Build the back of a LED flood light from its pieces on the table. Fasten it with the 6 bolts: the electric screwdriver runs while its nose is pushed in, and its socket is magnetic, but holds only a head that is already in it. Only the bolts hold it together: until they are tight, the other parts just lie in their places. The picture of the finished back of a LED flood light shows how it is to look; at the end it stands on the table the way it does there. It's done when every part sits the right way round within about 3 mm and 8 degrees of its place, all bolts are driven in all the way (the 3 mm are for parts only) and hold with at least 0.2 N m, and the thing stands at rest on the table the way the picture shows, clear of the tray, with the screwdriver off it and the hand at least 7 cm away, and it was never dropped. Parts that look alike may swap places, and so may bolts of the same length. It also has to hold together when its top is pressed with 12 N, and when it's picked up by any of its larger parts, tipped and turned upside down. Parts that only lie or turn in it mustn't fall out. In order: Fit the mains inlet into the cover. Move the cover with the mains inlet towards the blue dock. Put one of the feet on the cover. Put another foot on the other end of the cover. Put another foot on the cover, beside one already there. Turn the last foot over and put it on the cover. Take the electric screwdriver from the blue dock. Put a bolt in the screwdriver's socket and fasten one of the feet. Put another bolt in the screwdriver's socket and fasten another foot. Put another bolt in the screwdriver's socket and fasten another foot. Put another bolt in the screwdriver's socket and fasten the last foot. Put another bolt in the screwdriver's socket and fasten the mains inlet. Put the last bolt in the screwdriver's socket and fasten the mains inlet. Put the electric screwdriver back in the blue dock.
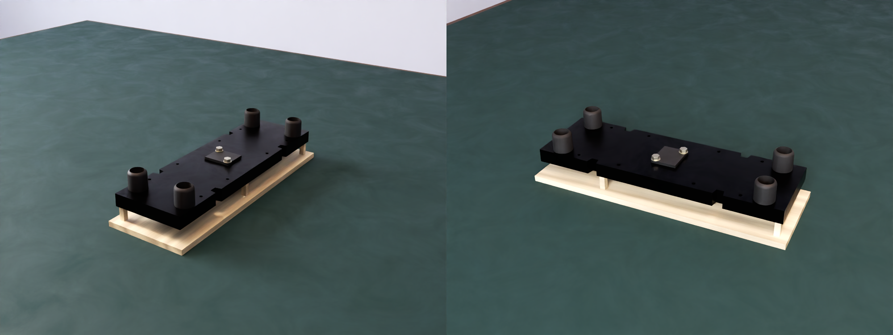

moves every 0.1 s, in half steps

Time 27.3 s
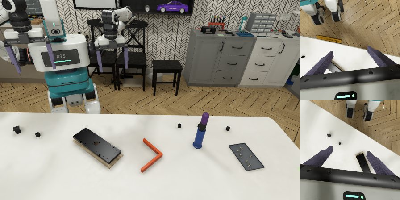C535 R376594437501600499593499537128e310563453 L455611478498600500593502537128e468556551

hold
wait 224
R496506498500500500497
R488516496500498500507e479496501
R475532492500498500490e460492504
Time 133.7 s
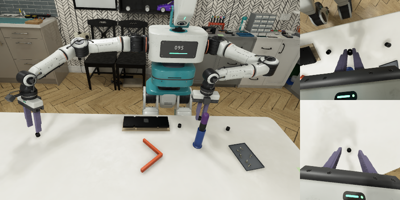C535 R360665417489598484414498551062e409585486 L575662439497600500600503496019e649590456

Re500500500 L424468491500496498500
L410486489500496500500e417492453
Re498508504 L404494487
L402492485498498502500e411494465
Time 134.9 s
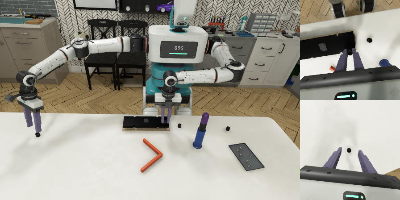C535 R359665416489598484414498551062e409586486 L528666432497600501600503501019e601592440

L500516498
L502506500
hold
hold
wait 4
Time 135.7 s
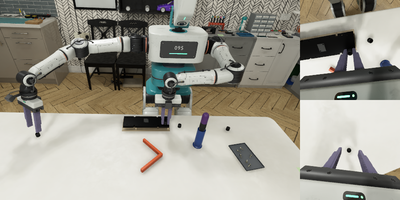C535 R359665416489598484414498551062e409586486 L528667432497600501600503501019e602593440

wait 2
L500502502
L500508504
L502510502
L502508502
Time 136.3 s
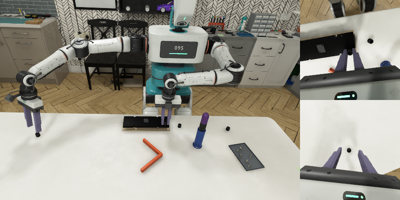C535 R359665416489598484414498551062e409586486 L528668433497600500600503501019e602594440

L502506502500498500500
L500506500
L500504500
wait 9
L500504500500500500515
L500502500500500500512
L500500500
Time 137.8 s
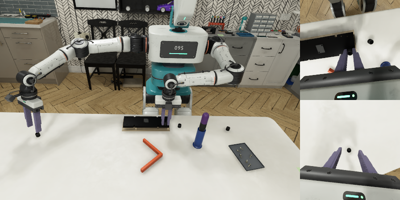C535 R359665417489598484414498551062e409586486 L528669433497600500600503502019e602594440

hold
hold
hold
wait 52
R500504500500500500483 L500494500
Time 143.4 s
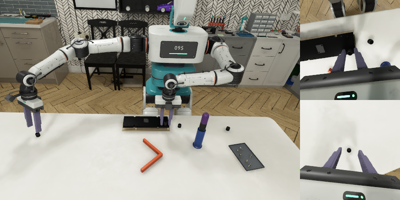C535 R359665416489598484414498551062e409586486 L528669433497600500600503502031e602594440

R500516500 L500480498
R500528498500500500475 L504462498e502472498
R502542498 L512444500
R502544498 L530442501500500500504
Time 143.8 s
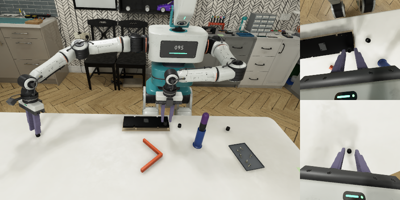C535 R359670416489598484414498551037e410588484 L529663433497600500600503502031e603589440

R498536500 L564462500500498500500
R500520500 L590484501500496498508
R502508500 L602496499
R502504500500502500463 L604500501500498500504
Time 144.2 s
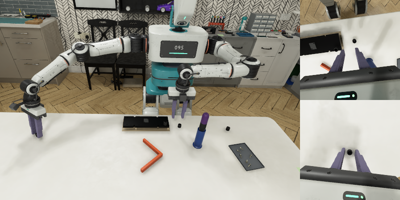C535 R360676416489598484414498551037e411590482 L547656433497600500600503503039e621587442

L602502501502496500500e597494533
R500500500 L602500499502496498504
L604500499502496498500
L606502501500496498504
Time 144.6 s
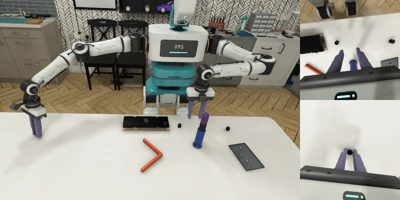C535 R360677416489598484415498552019e411590482 L569656433497600500600503506047e642586451

L604502501500496498500
L602504501500496498504
L602504501
L602502501502498498504
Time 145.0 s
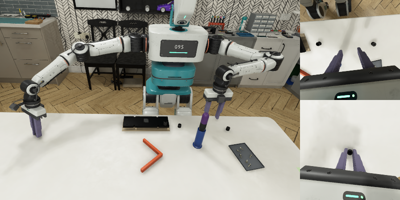C535 R360677416489598484415498552019e411590482 L589657434497600499600503509055e660587466

L604500499502496498500
L600502499500496500503
L592510503500496500500
L570518504
